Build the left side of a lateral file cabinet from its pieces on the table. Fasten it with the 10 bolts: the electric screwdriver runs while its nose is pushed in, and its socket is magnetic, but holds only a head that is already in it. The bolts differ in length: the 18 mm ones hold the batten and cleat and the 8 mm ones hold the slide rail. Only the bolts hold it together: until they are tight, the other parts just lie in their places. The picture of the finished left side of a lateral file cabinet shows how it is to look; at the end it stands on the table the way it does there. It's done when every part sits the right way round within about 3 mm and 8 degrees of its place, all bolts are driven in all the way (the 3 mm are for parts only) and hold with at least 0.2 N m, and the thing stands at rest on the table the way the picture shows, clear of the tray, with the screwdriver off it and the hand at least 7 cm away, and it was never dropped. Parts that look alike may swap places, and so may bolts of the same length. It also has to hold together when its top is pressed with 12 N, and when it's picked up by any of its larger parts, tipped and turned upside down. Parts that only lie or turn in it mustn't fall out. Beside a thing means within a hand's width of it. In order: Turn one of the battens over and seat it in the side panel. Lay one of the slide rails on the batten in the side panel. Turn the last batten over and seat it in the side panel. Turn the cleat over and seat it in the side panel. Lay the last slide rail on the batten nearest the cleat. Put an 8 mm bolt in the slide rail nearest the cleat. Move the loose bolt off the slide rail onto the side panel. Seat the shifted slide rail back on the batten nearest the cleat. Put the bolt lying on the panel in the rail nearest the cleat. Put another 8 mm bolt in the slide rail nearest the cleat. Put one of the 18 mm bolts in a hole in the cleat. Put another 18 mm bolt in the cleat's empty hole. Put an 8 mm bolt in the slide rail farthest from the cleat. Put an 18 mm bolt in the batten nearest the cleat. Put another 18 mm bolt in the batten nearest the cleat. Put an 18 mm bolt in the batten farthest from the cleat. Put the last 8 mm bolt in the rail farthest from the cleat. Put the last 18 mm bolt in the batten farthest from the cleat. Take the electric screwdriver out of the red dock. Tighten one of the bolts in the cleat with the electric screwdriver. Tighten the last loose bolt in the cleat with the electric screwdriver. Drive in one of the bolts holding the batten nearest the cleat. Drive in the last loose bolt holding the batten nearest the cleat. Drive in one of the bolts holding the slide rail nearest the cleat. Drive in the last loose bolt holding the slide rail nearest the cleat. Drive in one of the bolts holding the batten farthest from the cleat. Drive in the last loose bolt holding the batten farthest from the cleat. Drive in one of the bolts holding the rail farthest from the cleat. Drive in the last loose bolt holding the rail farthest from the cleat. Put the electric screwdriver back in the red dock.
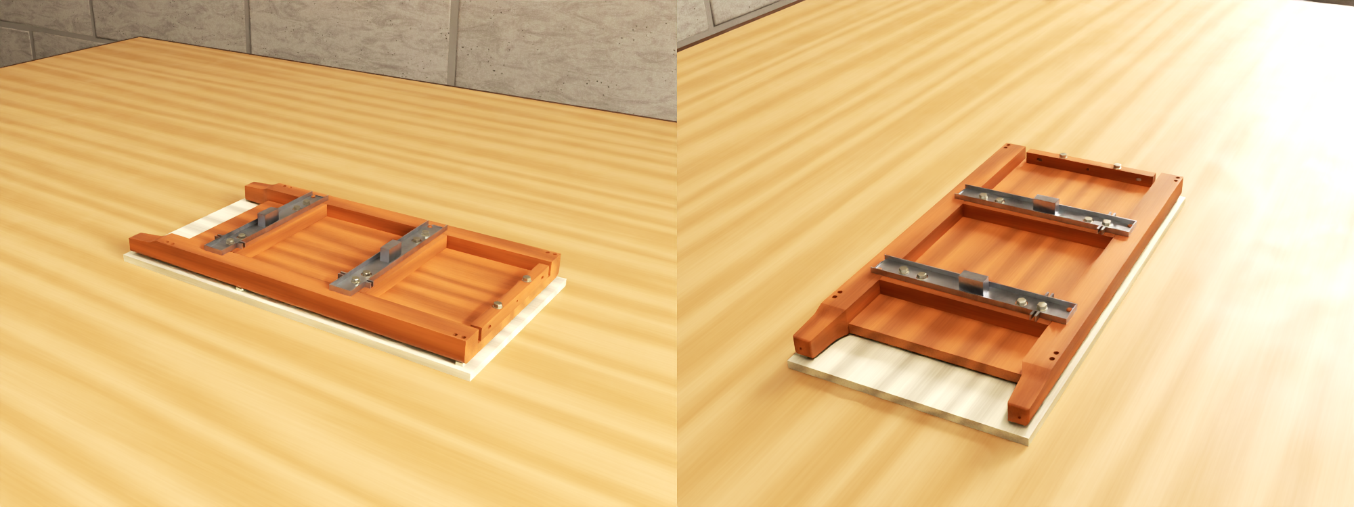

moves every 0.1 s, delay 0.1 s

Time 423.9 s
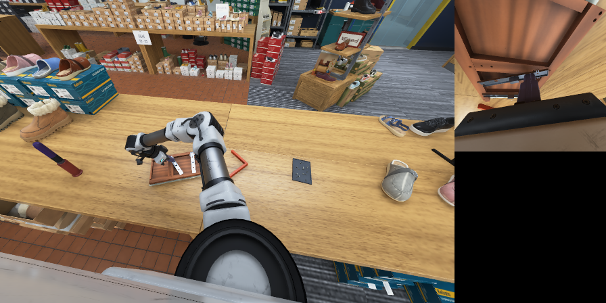C550 R426668376536588531435500576000e484578337 E509550

hold
hold
hold
hold
hold
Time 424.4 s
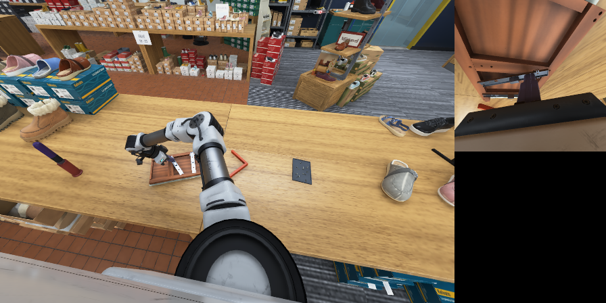C550 R426668376536588531435500576000e484578337 E509550

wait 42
R500499500
R500498500
R500496500
R501494500500500500520
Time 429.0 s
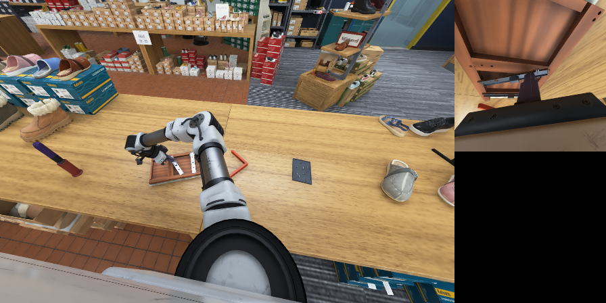C550 R426668376536588531435500576000e484578337 E509550

R501493501
R500493501
R499494500
R499495500
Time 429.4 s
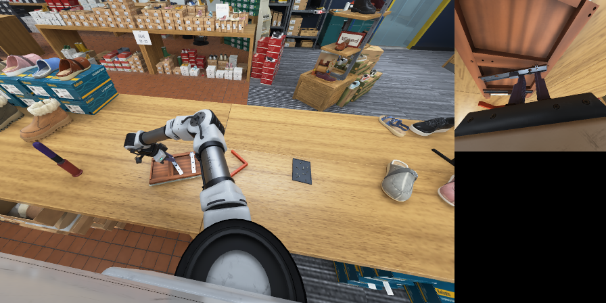C550 R427665376536588531435500576020e485576337 E509550

hold
hold
hold
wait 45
R501500500501501498500
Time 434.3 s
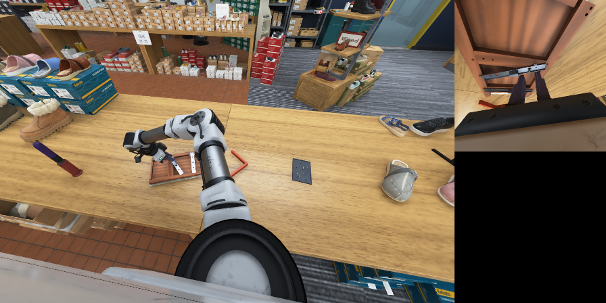C550 R426664376536588531435500576020e485576337 E509550

R501500501503502496500
R502501501506503492500
R504502502508504488500
R503502502509504487500
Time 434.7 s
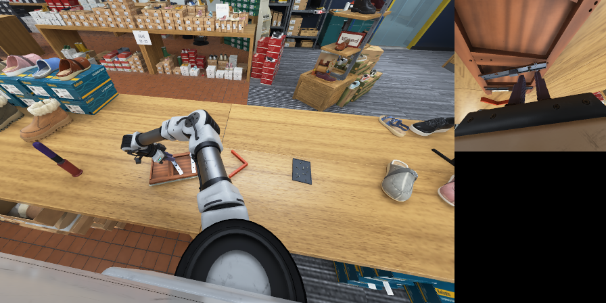C550 R427664377544583534438501578020e482576336 E509550

R503503502509504488493
R502503501507503492500
R501503500504501495500
R501502500502500498500
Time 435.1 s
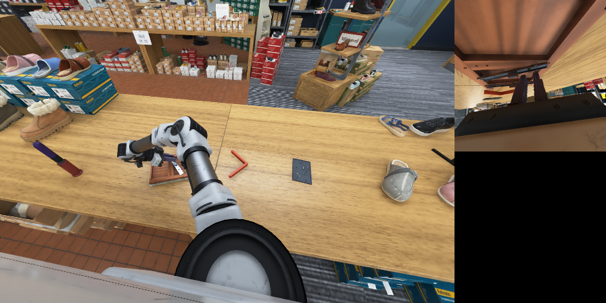C550 R428665377557572540442501581013e472579333 E509550

R500501500
hold
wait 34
R500501500
R499503500500501500500
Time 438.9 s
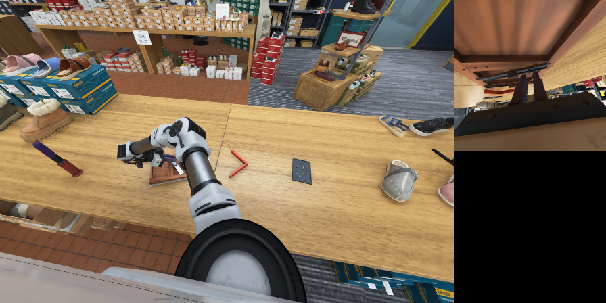C550 R428666377558571541442501581013e471580333 E509550

R499504500
R500504500
R501503500
R501503500
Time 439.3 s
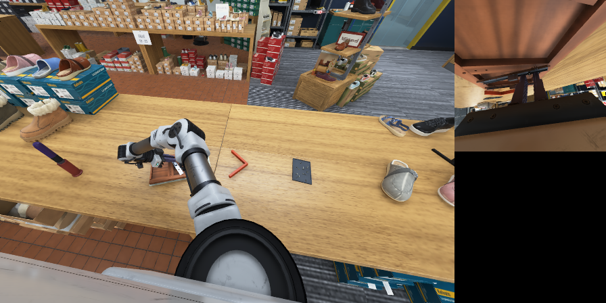C550 R428667377558571540442501582013e470581332 E509550

hold
hold
hold
hold
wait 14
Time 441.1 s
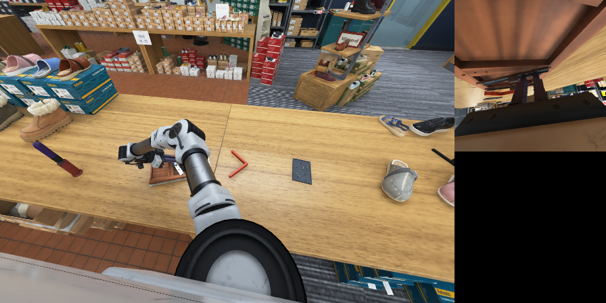C550 R428668377558571540442501582013e470582332 E509550

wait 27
R500500500500500500487
hold
hold
hold
hold
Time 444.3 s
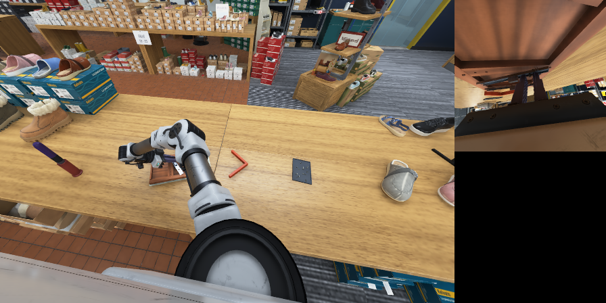C550 R428668377558571540442501582009e470582332 E509550

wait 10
R500499500
R500497500
R500496500
R500495500
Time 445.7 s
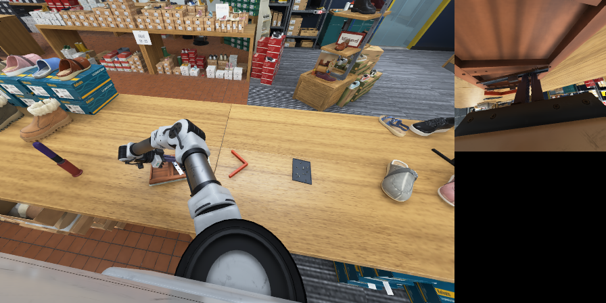C550 R428667377558571540442501582006e470581332 E509550

R500493500
R500492500
R500492500
R501494499
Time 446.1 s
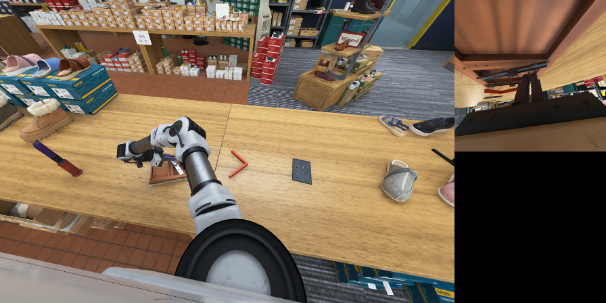C550 R428665377558571540442501582006e471579333 E509550

hold
hold
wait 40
R501500500
R506501501
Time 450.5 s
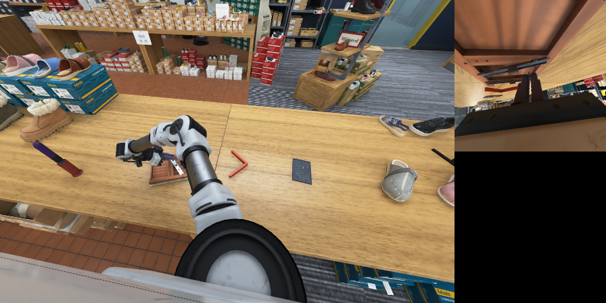C550 R429663377558571540442501582006e472578333 E509550

R513503501
R521507501
R526510500
R524513500
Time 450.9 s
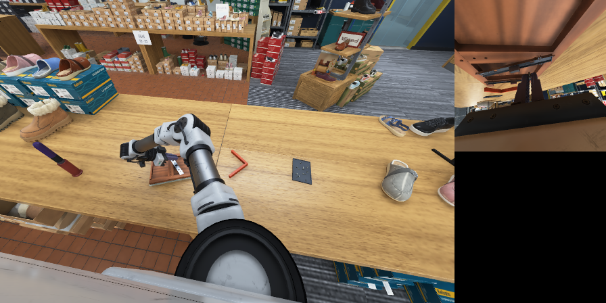C550 R433665377558571540442501582006e476578334 E509550

R519513500
R511511500
R504508500
R501505500
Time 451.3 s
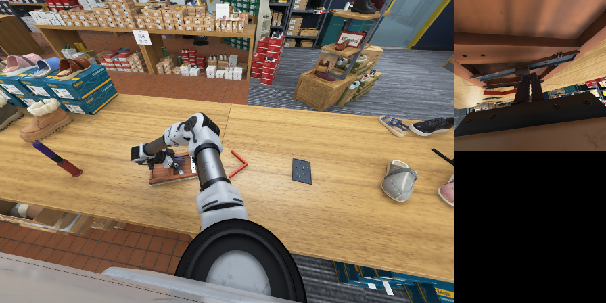C550 R441669377558571540442501582006e481579336 E509550

R500503500
hold
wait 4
R500501500500500500514
R500501500500500500505
